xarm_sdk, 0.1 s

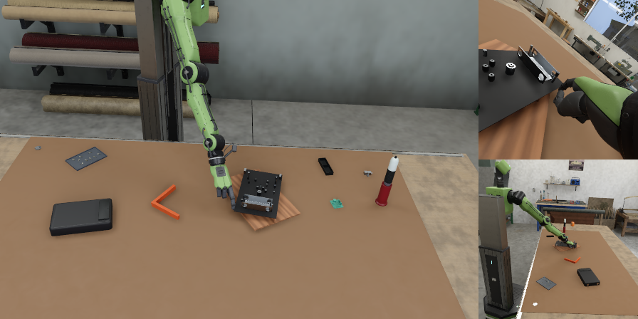R 472 -589 783, 7 -5 -100, 58 -81 8, 0, tips 32 78 95, 28 114 118, 5 40 64, -10 38 58. Base. Camera 913 -1809 1953, -24 76 -60, 94 34 4
arm.set_servo_cartesian([472.3, -588.8, 783.1, 175.3, -1.4, 35.6])
arm.set_gripper_position(0)
arm.move_thumb(32.4, 78.0, 94.8)
arm.move_index(28.1, 113.6, 117.9)
arm.move_middle(5.1, 40.3, 64.1)
arm.move_ring(-9.9, 37.5, 58.4)
base.move(0.0, 0.0, 0.0)

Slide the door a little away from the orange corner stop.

arm.set_servo_cartesian([478.2, -586.9, 786.9, 174.8, -1.8, 36.1])
arm.move_thumb(32.3, 78.2, 93.8)
arm.move_index(33.9, 116.2, 116.8)
arm.move_middle(5.1, 40.4, 64.0)
arm.move_ring(-9.7, 37.9, 59.1)
